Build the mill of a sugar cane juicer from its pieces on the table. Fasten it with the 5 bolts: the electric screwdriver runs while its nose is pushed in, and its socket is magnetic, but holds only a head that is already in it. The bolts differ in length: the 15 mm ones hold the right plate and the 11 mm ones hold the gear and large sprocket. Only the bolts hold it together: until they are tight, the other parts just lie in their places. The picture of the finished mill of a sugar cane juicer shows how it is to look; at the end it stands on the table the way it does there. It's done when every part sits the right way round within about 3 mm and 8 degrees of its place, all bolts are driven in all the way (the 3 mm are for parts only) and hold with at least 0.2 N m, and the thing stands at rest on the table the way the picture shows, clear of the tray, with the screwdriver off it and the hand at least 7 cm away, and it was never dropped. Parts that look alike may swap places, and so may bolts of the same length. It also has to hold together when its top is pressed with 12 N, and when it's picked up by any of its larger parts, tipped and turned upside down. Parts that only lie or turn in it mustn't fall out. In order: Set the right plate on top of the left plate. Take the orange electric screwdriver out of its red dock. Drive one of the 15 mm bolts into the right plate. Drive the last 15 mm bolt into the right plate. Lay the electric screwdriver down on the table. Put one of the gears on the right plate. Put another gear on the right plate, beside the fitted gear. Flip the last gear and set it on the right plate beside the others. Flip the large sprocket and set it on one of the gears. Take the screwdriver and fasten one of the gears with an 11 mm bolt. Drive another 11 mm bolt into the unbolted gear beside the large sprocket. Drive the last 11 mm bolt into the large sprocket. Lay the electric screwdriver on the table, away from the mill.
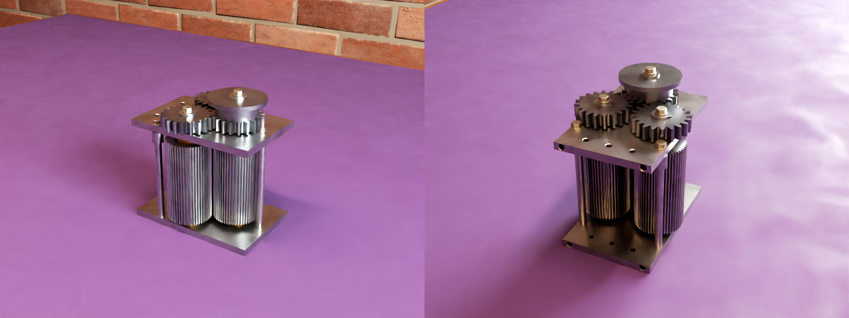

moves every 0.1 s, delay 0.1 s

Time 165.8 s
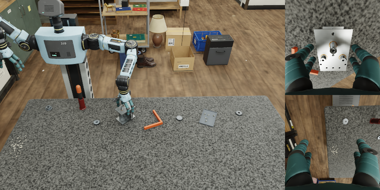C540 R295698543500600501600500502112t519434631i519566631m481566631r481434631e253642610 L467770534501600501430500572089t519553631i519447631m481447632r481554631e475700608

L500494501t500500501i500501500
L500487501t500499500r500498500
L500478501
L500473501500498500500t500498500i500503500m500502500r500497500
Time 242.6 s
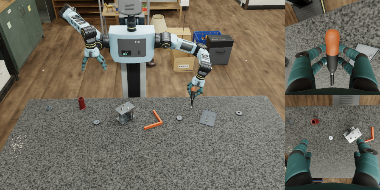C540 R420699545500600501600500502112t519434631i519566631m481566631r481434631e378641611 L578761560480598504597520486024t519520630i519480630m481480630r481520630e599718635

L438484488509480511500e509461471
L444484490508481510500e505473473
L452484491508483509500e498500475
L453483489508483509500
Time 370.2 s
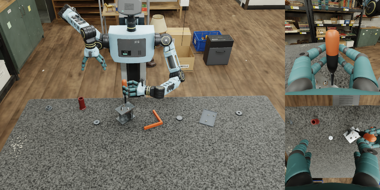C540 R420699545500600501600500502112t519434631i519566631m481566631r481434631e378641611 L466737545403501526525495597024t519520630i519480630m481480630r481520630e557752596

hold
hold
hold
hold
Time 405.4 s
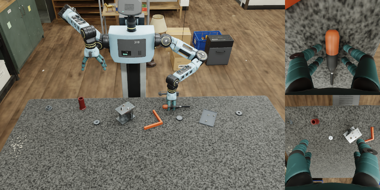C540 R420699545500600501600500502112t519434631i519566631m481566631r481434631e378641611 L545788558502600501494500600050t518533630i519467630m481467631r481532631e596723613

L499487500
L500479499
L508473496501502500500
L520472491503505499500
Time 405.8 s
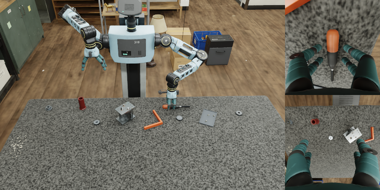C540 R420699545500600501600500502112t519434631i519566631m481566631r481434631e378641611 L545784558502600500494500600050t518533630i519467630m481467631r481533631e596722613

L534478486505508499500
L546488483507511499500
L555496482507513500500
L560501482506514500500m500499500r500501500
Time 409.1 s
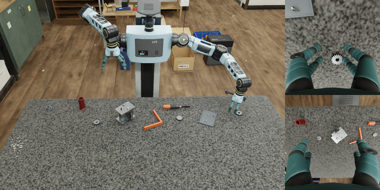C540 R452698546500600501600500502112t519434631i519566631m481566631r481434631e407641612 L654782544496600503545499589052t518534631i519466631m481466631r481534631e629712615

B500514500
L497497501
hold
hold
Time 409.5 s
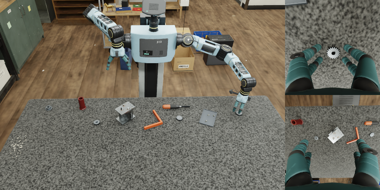C540 R456699546500600501600500502112t519434631i519566631m481566631r481434631e414642612 L658781544496600503545499589052t518534631i519466631m481466631r481534631e637712615

hold
hold
hold
hold
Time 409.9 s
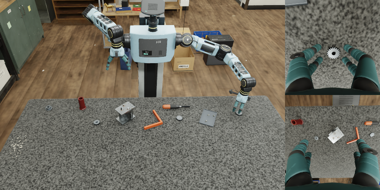C540 R457698546500600501600500502112t519434631i519566631m481566631r481434631e415641612 L659782544496600503545499590052t518534631i519466631m481466631r481534631e636712615

hold
hold
hold
hold
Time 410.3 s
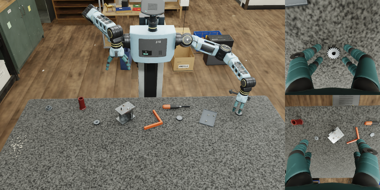C540 R456699546500600501600500502112t519434631i519566631m481566631r481434631e415641612 L658781544496600503545499589052t518534631i519466631m481466631r481534631e636712615

hold
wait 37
L500499503
L500500504
L501506504
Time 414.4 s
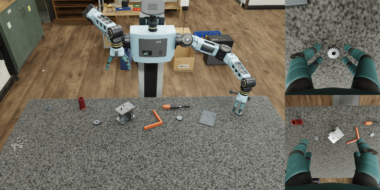C540 R456699546500600501600500502112t519434631i519566631m481566631r481434631e415641612 L659782544496600503545499589052t518534631i519466631m481466631r481534631e636712615

L500513503
L499515502
L499512501
hold
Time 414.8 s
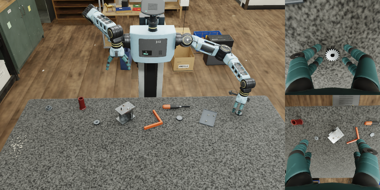C540 R456698546500600501600500502112t519434631i519566631m481566631r481434631e415641612 L659785545496600504545499589052t518534631i519466631m481466631r481534631e636713615

hold
hold
L499499501
hold
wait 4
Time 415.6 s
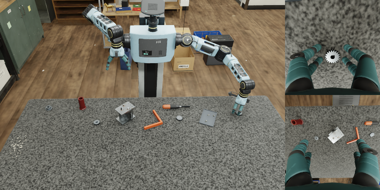C540 R456699546500600501600500502112t519434631i519566631m481566631r481434631e415641612 L659787545496600503545499589052t518534631i519466631m481466631r481534631e636714614

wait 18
L499500501
L499503501
L499505502
L499507501
L499507501
L499506500
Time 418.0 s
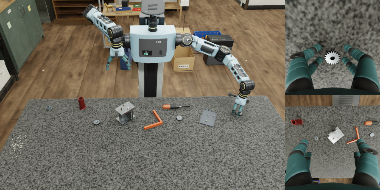C540 R456698546500600501600500502112t519434631i519566631m481566631r481434631e415641612 L659789545496600504545498589052t518534631i519466631m481466631r481534631e635715614

L500504500
hold
hold
hold
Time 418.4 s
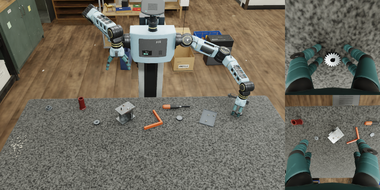C540 R456699546500600501600500502112t519434631i519566631m481566631r481434631e415641612 L659790544496600503545499589052t518534631i519466631m481466631r481534631e635716614

hold
hold
hold
Lm500499501r500500501
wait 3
L499500501500500501500
Lr500501500
hold
hold
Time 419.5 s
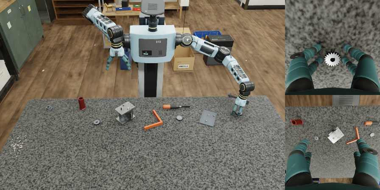C540 R456699546500600501600500502112t519434631i519566631m481566631r481434631e415641612 L659790544496600503545499589052t518534631i519466631m481466631r481534631e635716614

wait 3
Lm500500499
L499501501t500495500i500505500m500505500r500495500
hold
Lt500495500i500505500m500505500
Lt500495500i500506500m500505500r500495500
Lt500494500i500506500m500505500r500495500
Lt500494500i500506500m500506500r500495500
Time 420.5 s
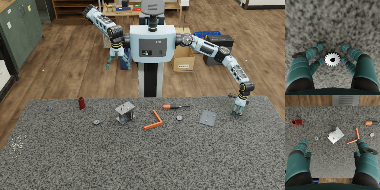C540 R456699546500600501600500502112t519434631i519566631m481566631r481434631e415641612 L659790544496600503545499589041t518528631i519471632m481470631r481532631e635716613

Lt500494500i500506500r500495500
Lt500494500i500506500m500501500r500494500
Lt500494500i500506500r500499500
Lt500494500i500506500
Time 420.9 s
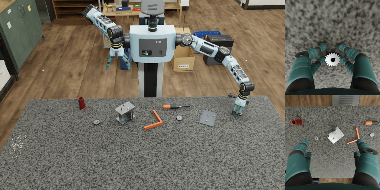C540 R456699546500600501600500502112t519434631i519566631m481566631r481434631e415641612 L659790544496600503545499589027t518521631i519478632m481472632r481530632e635716613

Lt500494500i500506500
Lt500494500i500506500
Lt500494500i500506500
Lt500494500i500506500
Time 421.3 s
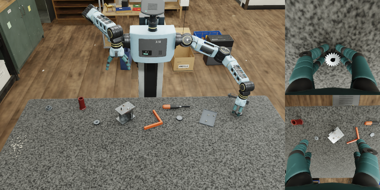C540 R456699546500600501600500502112t519434631i519566631m481566631r481434631e415641612 L659790544496600503545499589011t518513631i519486632m481472631r481530631e635716613

Lt500494500i500506500
Lt500494500i500506500
Li500506500
Lt500495497i500509496m500511498r500489498
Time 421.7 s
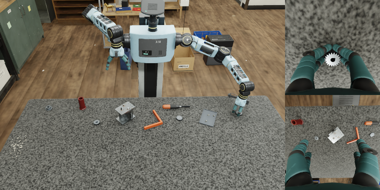C540 R456699546500600501600500502112t519434631i519566631m481566631r481434631e415641612 L659790544496600503545499589000t518506632i519492632m481472631r481530631e635716613

Lt500487492i500521488m500524492r500476493
Lt500479486i500531477m500536484r500463485
Lt500478485i500532475m500538481r500461482
Lm500537482
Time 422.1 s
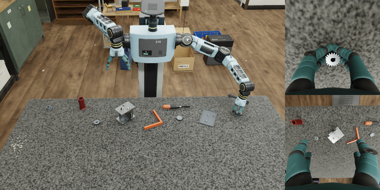C540 R456698546500600501600500502112t519434631i519566631m481566631r481434631e415641612 L659790545496600504545499590000t518504629i519494630m481475631r481528631e635716613

hold
Lt500480487r500462483
Li500532476
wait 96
R499498501 L499499501
R499495501e498502498 L499497500
R499488501 L499493500
R497480502499500499500 L499488501
R491483504497500497500 L497481502499499500500
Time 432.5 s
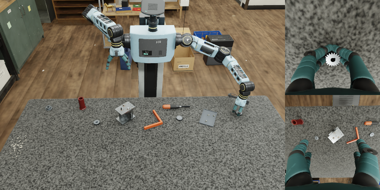C540 R456696545500600501600500502112t519434631i519566631m481566631r481434631e414642612 L659790544496600504545499589000t518504629i519494630m481475631r481528631e635715614

R480499508493500493500 L494474502500496500500
R471523510491500490500e456534524 L487467501500492499500
R467543510489500488500 L475460498500487499500
R468555507490500488500 L463456496500483499500
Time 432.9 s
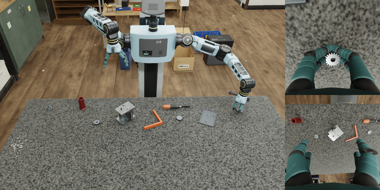C540 R452695547506600495600494502112t519434631i519566631m481566631r481434631e407646618 L658783544496600503541499591000t518504629i519494630m481475631r481528631e637712616

R471560504491500489500 L454455494500480500500
R473561501492500491500 L449458494501478500500
R475560498494500492500 L446460494501477500500
R477558496495499494500 L444462495500477500500
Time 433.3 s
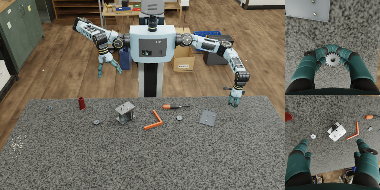C540 R441714548520596483598480503112t519434631i519566631m481566631r481434631e390669625 L644768543497600502521498598000t518504629i519494630m481475631r481528631e638706618

R478555495496499496500 L443465494500477500500
R479549496497500497500 L443468494500477500500
R481540496 L442470494500477501500
R484530497 L440471494500477501500
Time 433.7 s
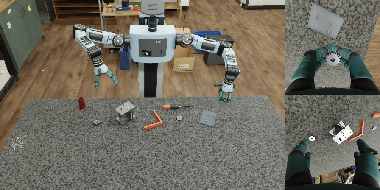C540 R434735545529593479596472506112t519434631i519566631m481566631r481434631e387679630 L623755540497600502490498599000t518504629i519494630m481475631r481527631e637709614

R487520499 L439472493500477500500e486516468
R491511501 L438474492500477500500e484510464
R494505501 L438477492500477500500e484501462
L437480492500477500500e483494462
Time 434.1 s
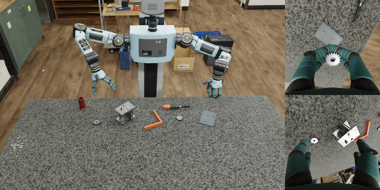C540 R430742544529593478596472506112t519434631i519566631m481566631r481434631e387678630 L605747538497600501467498594000t518504629i519494630m481475631r481527631e634712606

R499500501 L437483493500476500500e482489462
L437485494500476501500e480485463
L437487495499477501500e479482464
L436488495499477501500e475479463
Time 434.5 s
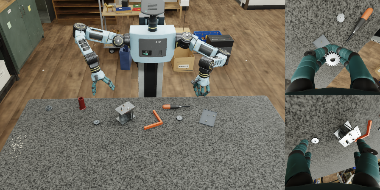C540 R429742544528593478596472505112t519434631i519566631m481566631r481434631e387678630 L583741535498600500442498582000t518504629i519494630m481475631r481527631e627710593

L435490494499477501500e471477463
L434492493500476501500
L433496493499477501500e460487464
L433500494499477501500e457487467
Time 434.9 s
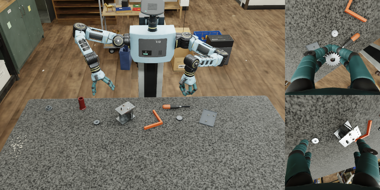C540 R429742544528593478596473505112t519434631i519566631m481566631r481434631e387678630 L561737533498600499422499563000t518504629i519494630m481475631r481527631e618703580

Re500503500 L435504496499477501500
L436508496499477501500e454493473
Re500508501 L437512496499478501500
L437513494498479501500
